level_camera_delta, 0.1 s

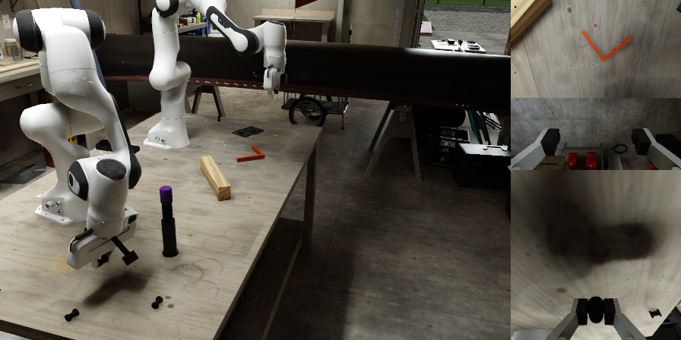R -394 684 952, -23 97 6, -48 -6 -87, 17. L 83 438 1793, 0 100 0, 29 0 96, 80. Camera 1511, 1 40 92, 100 -2 0

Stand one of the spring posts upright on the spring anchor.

R537479496488512503483
